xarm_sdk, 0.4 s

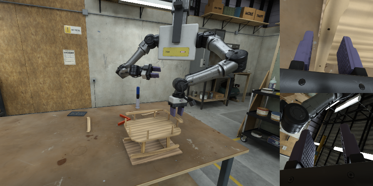R 385 -59 435, 0 100 0, -71 0 71, 42. L 490 95 212, 1 -1 -100, 68 -74 2, 40. Base. Camera 1244 167 519, -90 -37 -25, -38 92 3
right.set_servo_cartesian([385.1, -59.0, 434.7, 90.3, 45.1, -179.6])
right.set_gripper_position(377)
left.set_servo_cartesian([490.3, 95.3, 211.7, 178.9, 0.0, 42.5])
left.set_gripper_position(359)
base.move(0.0, 0.0, 0.0)

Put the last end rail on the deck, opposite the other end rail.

right.set_servo_cartesian([385.3, -58.8, 434.7, 90.2, 45.1, -179.6])
left.set_servo_cartesian([489.3, 97.9, 264.7, 178.8, 0.0, 42.5])
